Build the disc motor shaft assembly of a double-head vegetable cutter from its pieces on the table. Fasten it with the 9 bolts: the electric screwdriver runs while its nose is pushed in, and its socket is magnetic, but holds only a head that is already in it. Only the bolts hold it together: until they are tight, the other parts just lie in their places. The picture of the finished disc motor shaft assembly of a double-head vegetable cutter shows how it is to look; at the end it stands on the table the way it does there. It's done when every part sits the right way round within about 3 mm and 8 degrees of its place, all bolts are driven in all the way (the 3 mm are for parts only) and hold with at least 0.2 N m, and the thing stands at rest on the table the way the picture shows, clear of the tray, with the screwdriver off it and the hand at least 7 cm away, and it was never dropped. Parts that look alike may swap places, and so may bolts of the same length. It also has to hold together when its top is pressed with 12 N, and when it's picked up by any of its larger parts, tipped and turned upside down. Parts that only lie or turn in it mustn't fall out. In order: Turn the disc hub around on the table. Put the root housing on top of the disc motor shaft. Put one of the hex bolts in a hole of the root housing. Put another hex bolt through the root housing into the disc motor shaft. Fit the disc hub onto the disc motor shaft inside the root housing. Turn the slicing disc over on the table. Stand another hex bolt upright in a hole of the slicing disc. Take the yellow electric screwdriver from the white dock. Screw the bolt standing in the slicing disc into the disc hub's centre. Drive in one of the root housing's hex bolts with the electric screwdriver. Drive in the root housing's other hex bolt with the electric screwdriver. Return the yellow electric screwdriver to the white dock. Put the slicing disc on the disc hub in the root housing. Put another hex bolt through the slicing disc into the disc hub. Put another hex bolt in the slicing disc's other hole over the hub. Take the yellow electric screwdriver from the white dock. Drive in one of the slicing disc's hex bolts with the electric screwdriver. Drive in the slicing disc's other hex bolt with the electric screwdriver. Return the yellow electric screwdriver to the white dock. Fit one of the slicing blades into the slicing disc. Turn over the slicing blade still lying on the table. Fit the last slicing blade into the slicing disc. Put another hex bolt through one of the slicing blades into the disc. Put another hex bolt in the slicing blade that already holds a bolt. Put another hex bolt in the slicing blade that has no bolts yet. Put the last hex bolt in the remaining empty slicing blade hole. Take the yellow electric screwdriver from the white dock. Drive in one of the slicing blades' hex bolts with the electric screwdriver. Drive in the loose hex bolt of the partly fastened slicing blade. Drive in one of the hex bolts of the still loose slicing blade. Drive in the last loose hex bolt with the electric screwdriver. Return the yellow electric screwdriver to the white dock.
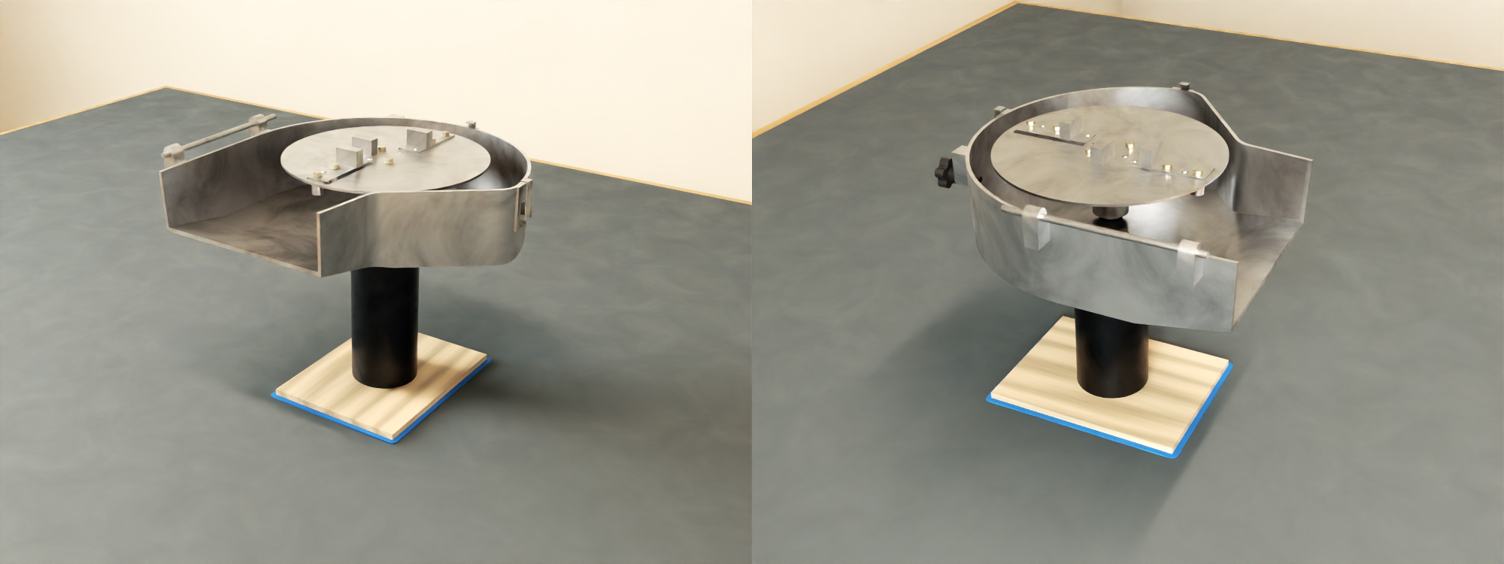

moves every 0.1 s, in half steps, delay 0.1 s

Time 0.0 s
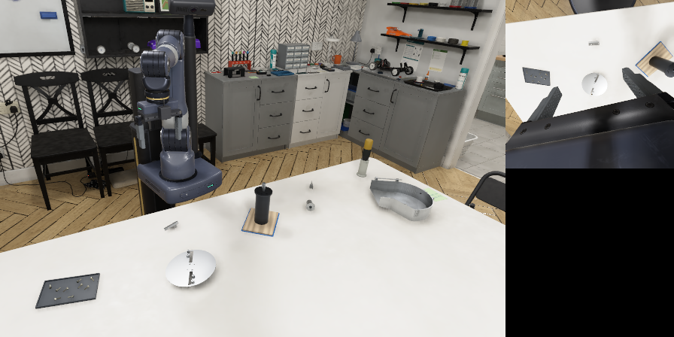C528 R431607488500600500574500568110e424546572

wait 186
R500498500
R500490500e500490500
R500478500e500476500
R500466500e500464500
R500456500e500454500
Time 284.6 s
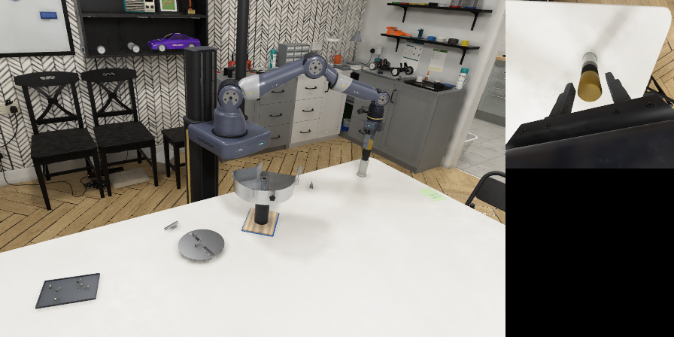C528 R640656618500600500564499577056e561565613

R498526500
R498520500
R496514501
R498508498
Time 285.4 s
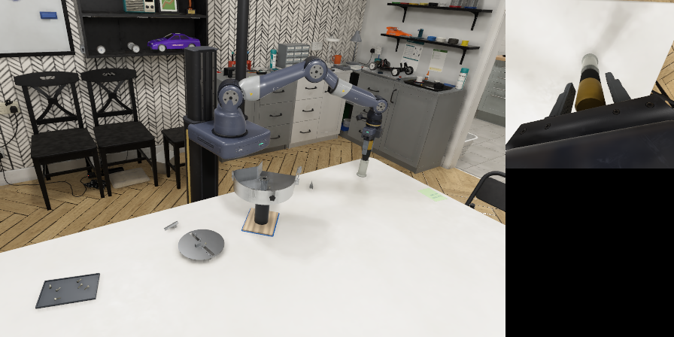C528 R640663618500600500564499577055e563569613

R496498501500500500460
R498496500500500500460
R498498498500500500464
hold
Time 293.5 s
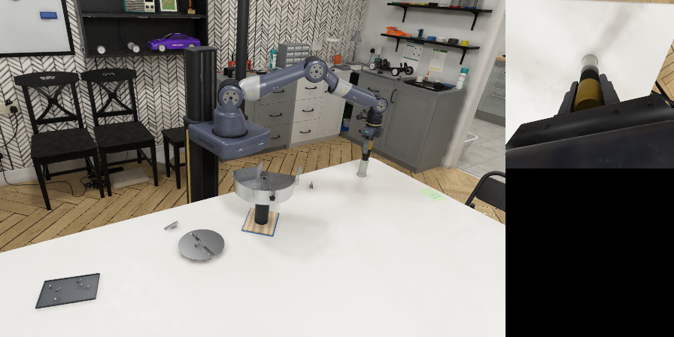C528 R640662617500600501564500577036e563569612

R496416499
R496400501
R498396500
R491394496
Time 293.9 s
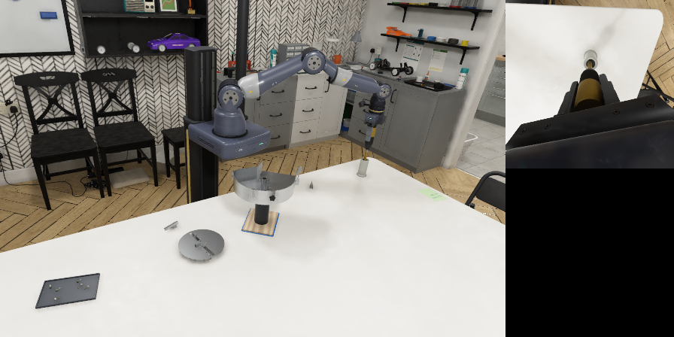C528 R639643617500600501564499577036e559560612

R478398486
R463400473
R448412460
R438424452
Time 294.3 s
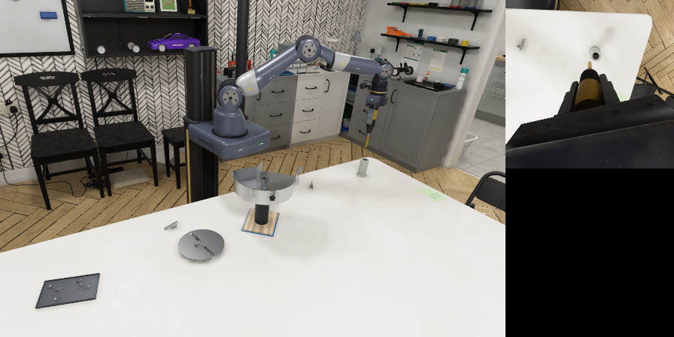C528 R634622613500600501564499577036e553548610

R428436446
R424448443
R423456439
R424464435
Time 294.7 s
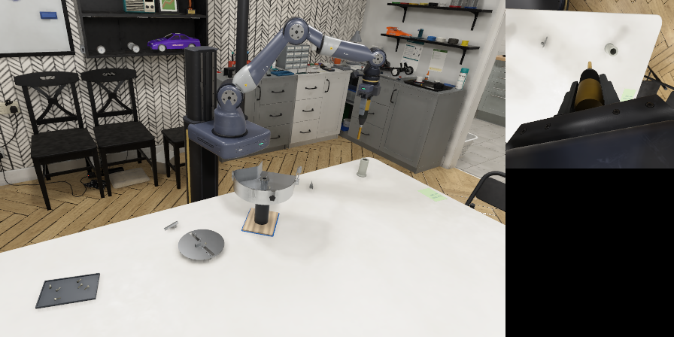C528 R619610601501600501564499577036e539532605

R423468433
R421472434
R420474434
R417476433
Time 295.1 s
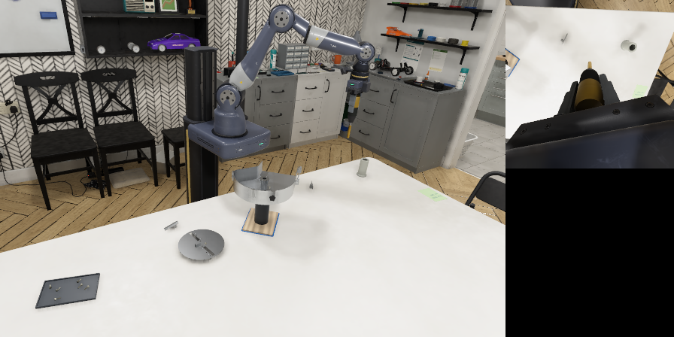C528 R602604587500600501564499577036e524521600

R417480433
R417484431
R415488431
R412492430
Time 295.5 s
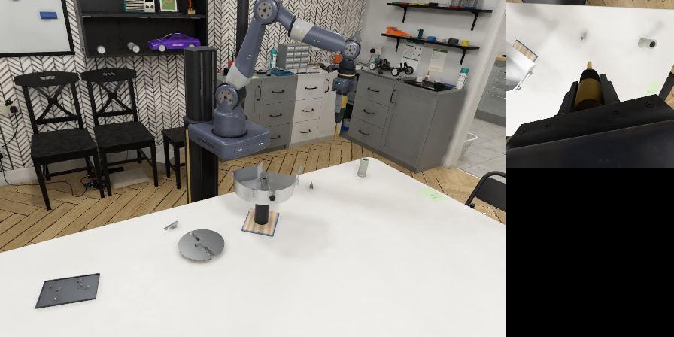C528 R585600572500600501564499577036e510515597

R415494433
R415494433
R415494433
R417494431
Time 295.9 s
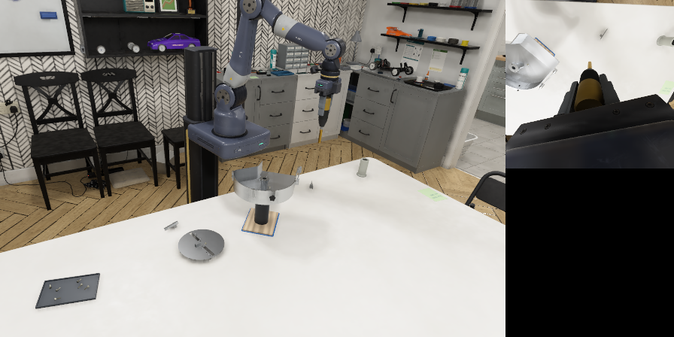C528 R566599557500600501564499577036e499511596

R416496429
R421500430
R421502430
R420502434
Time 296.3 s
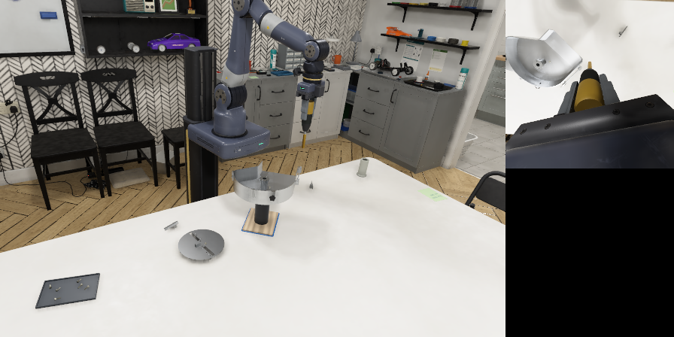C528 R548599542500600501564499577036e491510595

R418500436
R416502435
R417504433
R417506431
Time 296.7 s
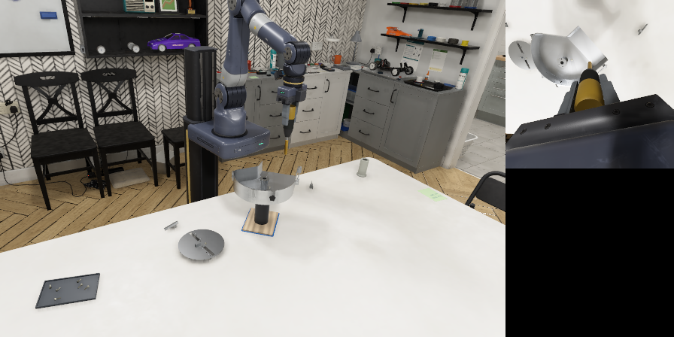C528 R530600527500600501564499577036e487509592

R421510432
R421516434
R420518434
R421518434
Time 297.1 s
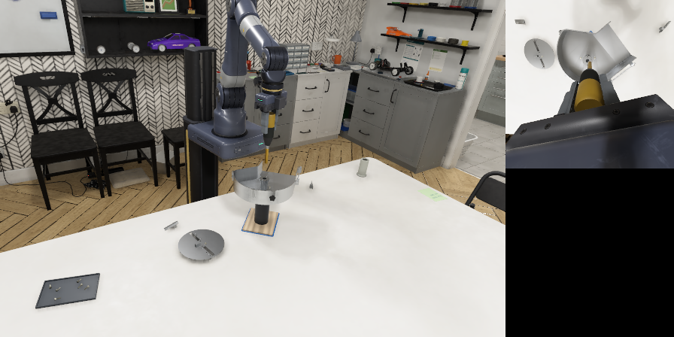C528 R512603513500600501564499577036e486511586

R426518435
R423522433
R423528433
R424536435
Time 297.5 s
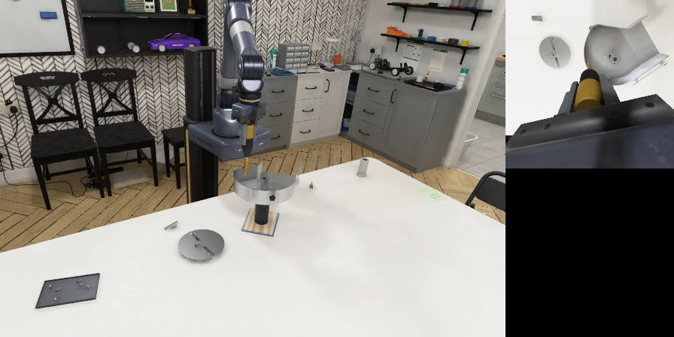C528 R495608499500600501564499577036e483514575

R425546439
R430554442
R434560445
R441568448
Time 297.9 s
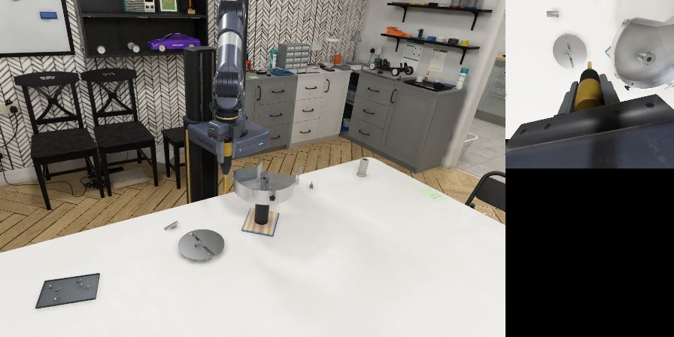C528 R479619485500600501564500577036e479520561

R449578456
R457588465
R469592472498500498500
R479592480
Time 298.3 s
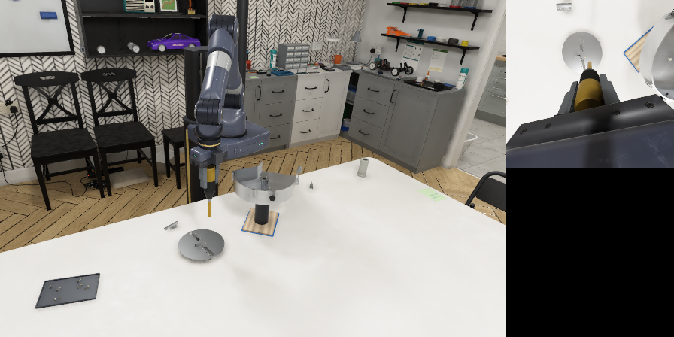C528 R469637476500600501564499577036e474530547

R489588486500500500500
R496574491
R497556497
R498532500
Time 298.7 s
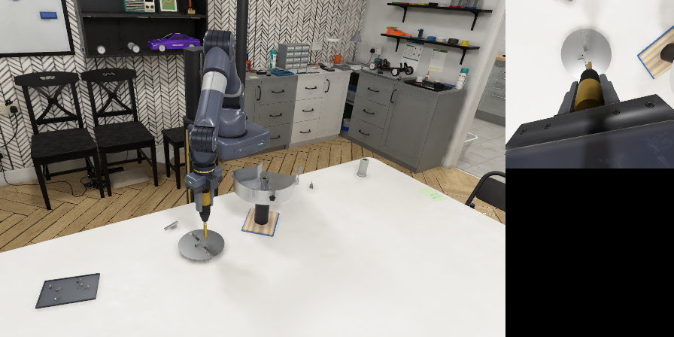C528 R466656473500600501564499577036e471541537

R500512502
hold
hold
hold
hold
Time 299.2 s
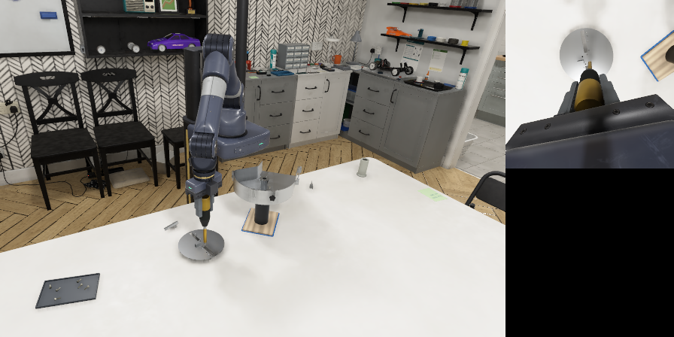C528 R466659473500600501564499577036e471543535

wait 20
R501500504
R503504503
R502506502
R500504502
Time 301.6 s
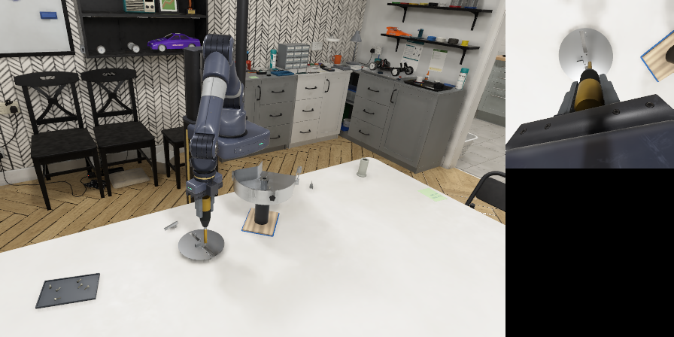C528 R466660473500600501564499577036e471544535

R500504502
R500504502
R500506502
R501508504
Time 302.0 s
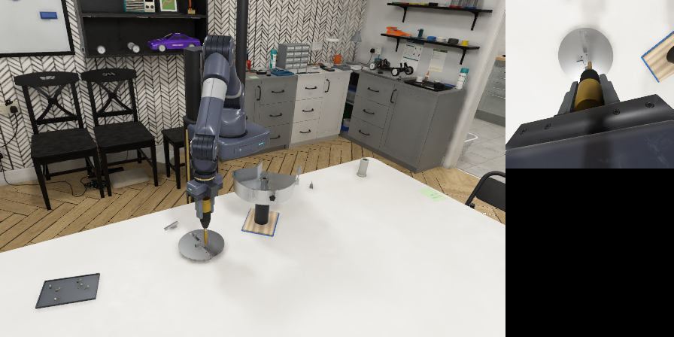C528 R467661473500600501564499577036e471544534

R499506504
R497506503
hold
R500504500
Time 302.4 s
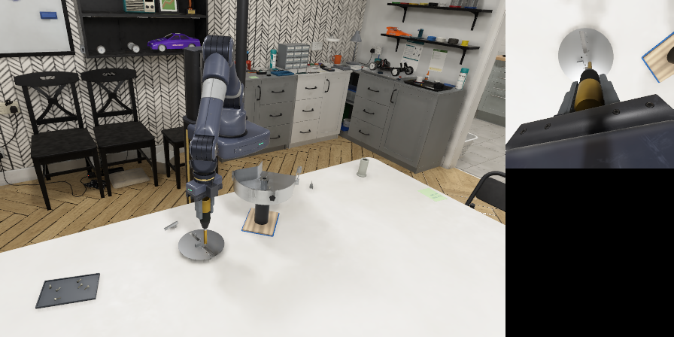C528 R466661473500600501564499577036e471545534

R502504500
hold
R502504502
R503504503
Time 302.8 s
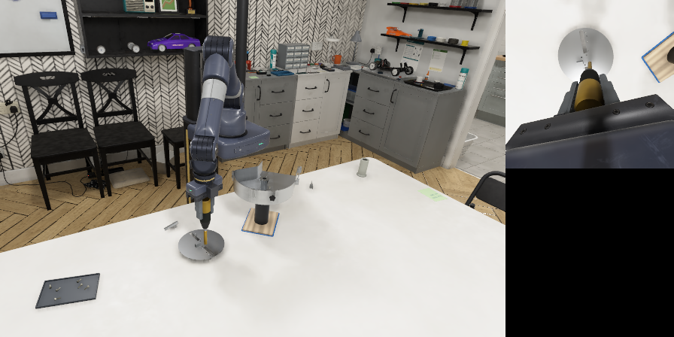C528 R466661473500600501564499577036e471545534

R501504504
R498502502
R498502500
hold
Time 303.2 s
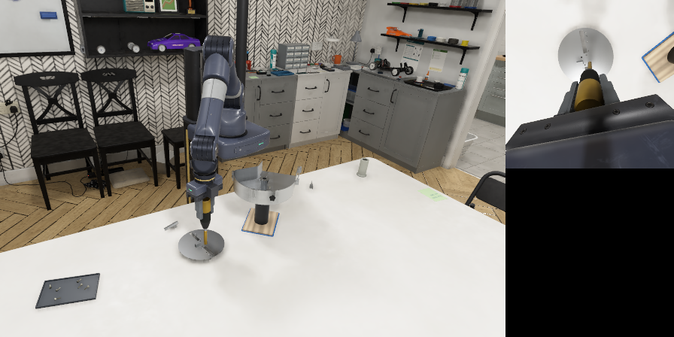C528 R466661473500600501564499577036e471545534

R500504500
hold
R502502502
R501502504
hold
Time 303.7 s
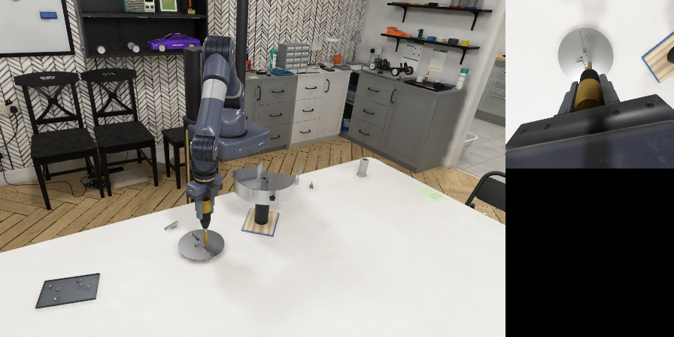C528 R467661473500600501564499577036e471545534

hold
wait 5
R498502502
R498498502
R498494502
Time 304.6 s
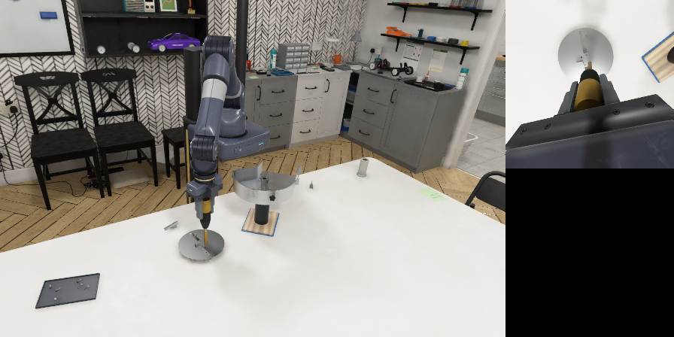C528 R466661473500600501564499577036e471545534

R498490502
R500482502
R500474502
R502468502
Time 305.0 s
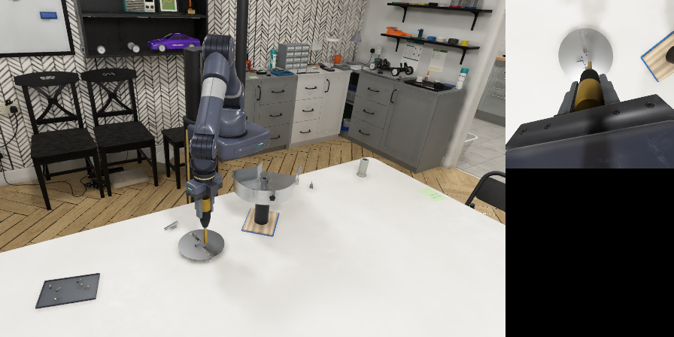C528 R466660473500600501564499577036e471544535

R500466502
R500464502
R498468500
R498476500
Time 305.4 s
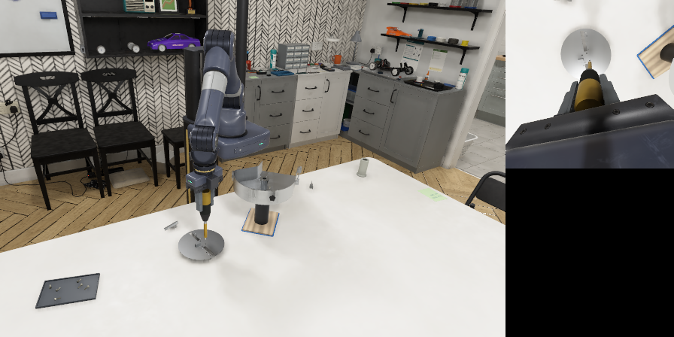C528 R466653473500600501564499577036e472540538

R498486500
R500492502
hold
hold
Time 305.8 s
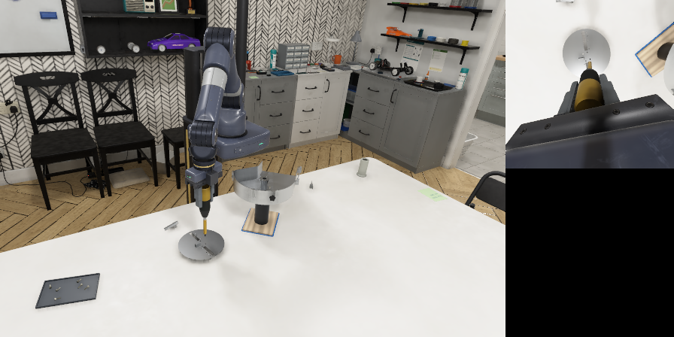C528 R466650473500600501564499577036e471539539

hold
hold
hold
hold
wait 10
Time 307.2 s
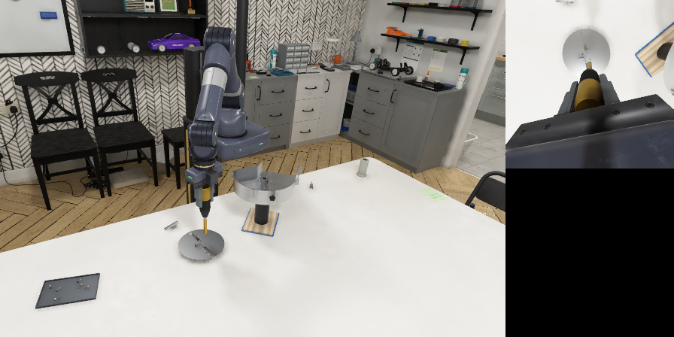C528 R466650473500600501564499577036e472539539

hold
hold
hold
hold
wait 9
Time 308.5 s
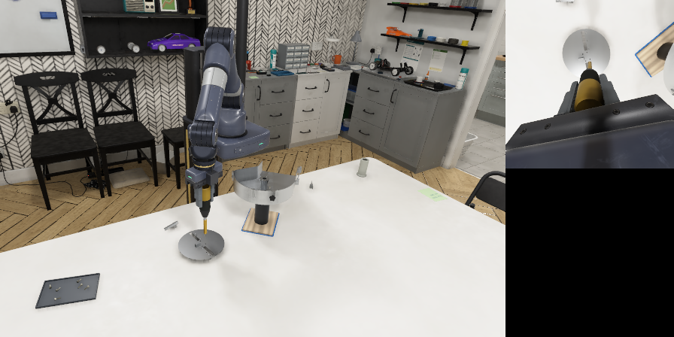C528 R466650473500600501564499577036e472539539

hold
hold
hold
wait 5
R500480502
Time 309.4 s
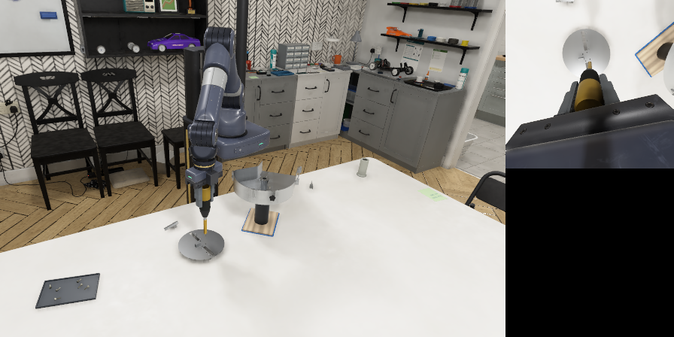C528 R466650473500600501564499577036e472539539

R500460502
R503436505
R507414511
R514402517
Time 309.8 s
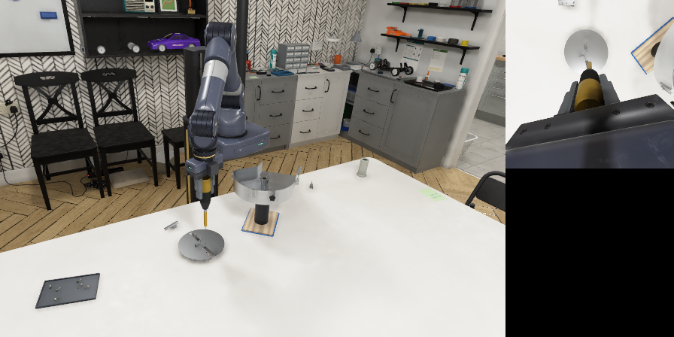C528 R467640474500600501564499577036e472535542

R523402521
R535408529
R546414539
R554430549
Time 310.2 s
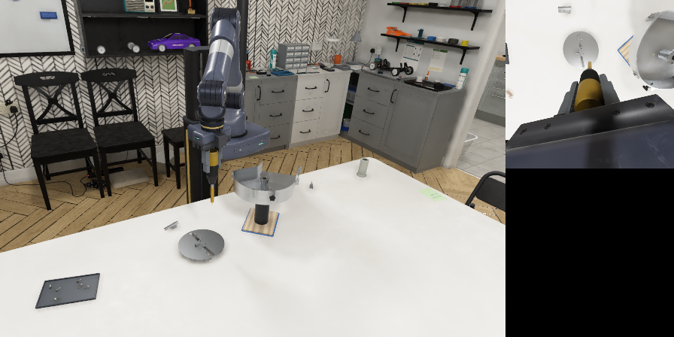C528 R473620479500600500564500577036e475525553

R564442555
R570454558
R575462561
R577472561
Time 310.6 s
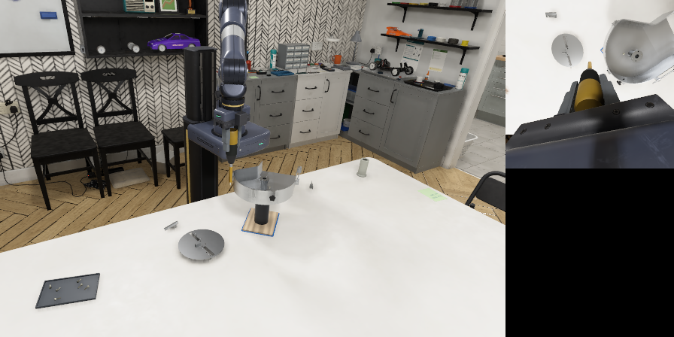C528 R487608491500600500564500577036e480517567

R580476562
R580486562
R578496564
R563510553
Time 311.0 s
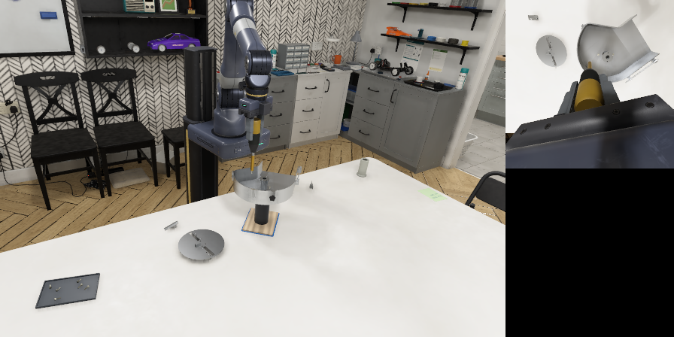C528 R505604505500600500564500577036e484513578

R545524537
R528534522
R513536511
R503522503
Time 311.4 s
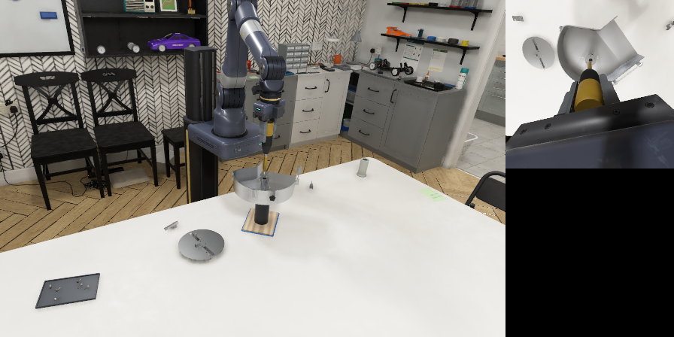C528 R514610512500600500564500577036e487512581

R498506502
hold
hold
hold
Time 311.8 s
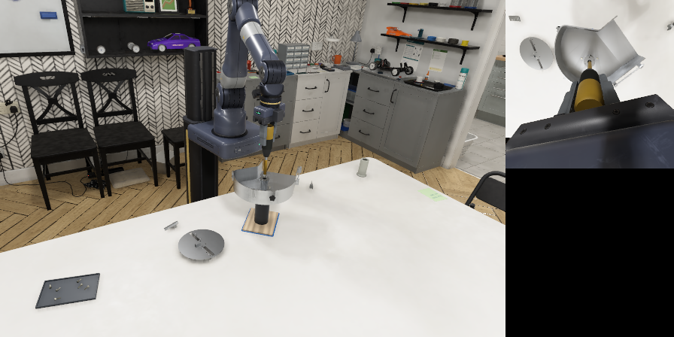C528 R514612512500600501564499577036e487512580

hold
hold
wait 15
R500498500
R500504498
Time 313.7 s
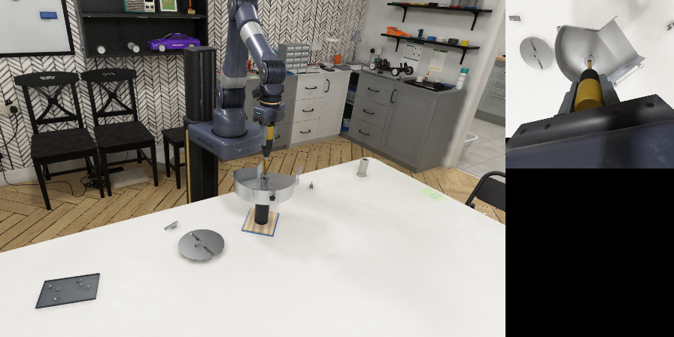C528 R514612512500600501564499577036e487512580

R498508498
R498508498
R498508500
R498508500
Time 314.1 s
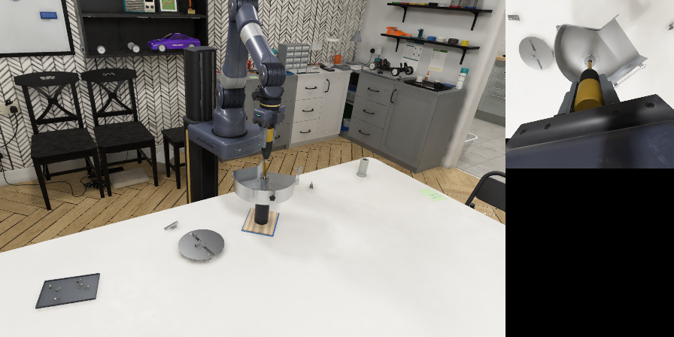C528 R514614512500600501564499577036e488513579

R498506502
R498504502
hold
R500502500
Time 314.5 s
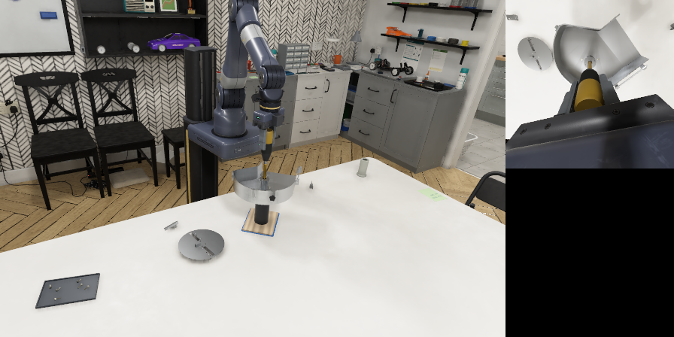C528 R514616512500600501564499577036e488513578

hold
R500500500
hold
R498498502
